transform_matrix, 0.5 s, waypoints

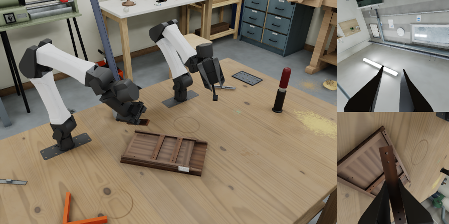R 246 -68 135, 8 58 -81, -36 78 52, 21. L 371 226 234, 77 -61 19, 53 77 35, 34. Camera 1027 -464 782, -67 47 -58, 59 81 -2
right matrix: -0.928 -0.364 0.084 0.246 -0.252 0.775 0.579 -0.068 -0.276 0.516 -0.811 0.135; gripper: 0.021
left matrix: 0.362 0.531 0.767 0.371 0.168 0.772 -0.613 0.226 -0.917 0.351 0.190 0.234; gripper: 0.034

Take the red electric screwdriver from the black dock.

right matrix: -0.886 0.455 -0.090 0.248 0.398 0.845 0.357 -0.057 0.238 0.281 -0.930 0.104; gripper: 0.018
left matrix: 0.196 0.212 0.957 0.387 0.161 0.956 -0.245 0.327 -0.967 0.203 0.154 0.211; gripper: 0.045
